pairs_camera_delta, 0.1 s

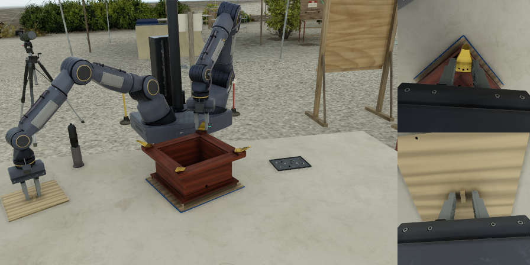R -608 228 1210, 3 93 37, -80 24 -55, 28. L 12 -25 1384, 3 93 37, 98 5 -20, 28. Base. Camera 659, -3 -93 -37

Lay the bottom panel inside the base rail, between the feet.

R: position x=+0 y=+1 z=+1 rotation rx=-0.3 ry=+0.1 rz=-0.2 grip=-28 | L: position x=-4 y=+3 z=+1 rotation rx=+0.0 ry=+0.0 rz=+0.1 grip=-28 | base forward=+0 left=+0 turn_left=+0.0
